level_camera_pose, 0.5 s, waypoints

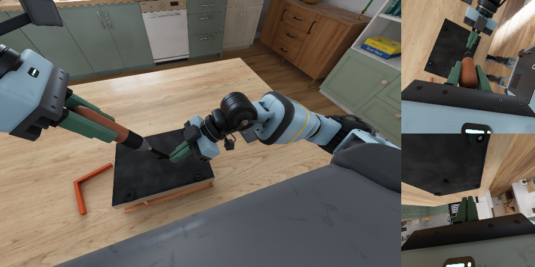R -71 364 193, -75 62 -24, 31 1 -95, 2. L -165 197 162, 43 89 15, 45 -7 -89, 32. Base. Head -18 53. Camera 551, 0 80 60, 100 0 0
R482591298425562476531501405002 L459549291543589515545493411032 B500500500 E500500

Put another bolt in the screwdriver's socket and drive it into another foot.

R482591298425562476531501405000 L459550291543589515545493411000 E501500
